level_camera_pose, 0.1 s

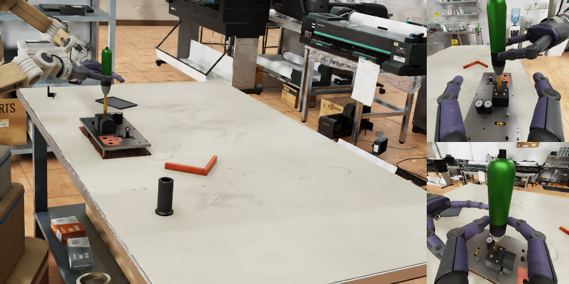R -317 479 1950, 69 25 68, 70 1 -71, 27, tips 0 -21 145, 0 22 146. L -340 508 2008, 48 18 -86, -87 0 -49, 126, tips 0 74 146, 0 -74 146. Base. Camera 1457, 3 33 94, 100 -8 0
R421620738569525568570501429027t500500500i500500500 L415627752548518414413500451126t500500500i500500500 B500500500

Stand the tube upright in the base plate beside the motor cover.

R421620738569525568570501429012t500527487i500460478 Lt500494500i500506500
